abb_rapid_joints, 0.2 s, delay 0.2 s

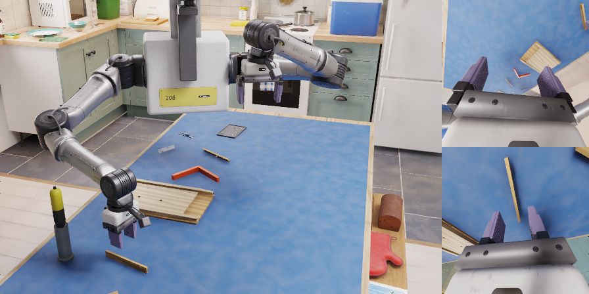R joints 73 36 -88 79 -102 80 -8, 599 -229 94, 0 0 -100, 78 -63 0, 45. L joints 100 34 -69 96 102 -115 66, 507 166 461, 0 -1 -100, 0 -100 1, 94. Torso joints 485. Base. Camera 1750 -116 877, -90 13 -41, 14 99 0
T_ROB_R: MoveAbsJ [73.1,35.8,-87.7,78.9,-102.1,80.1,-7.5], vmax, fine, tool0;
T_ROB_R: g_MoveTo 45.1;
T_ROB_L: MoveAbsJ [99.5,34.0,-68.7,95.8,101.6,-115.4,65.9], vmax, fine, tool0;
T_ROB_L: g_MoveTo 94.0;
Set_torso [485.1];
Set_base [0.0,0.0,0.0];

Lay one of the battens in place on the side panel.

T_ROB_R: MoveAbsJ [73.3,34.1,-87.4,74.7,-101.6,80.0,-10.1], vmax, fine, tool0;
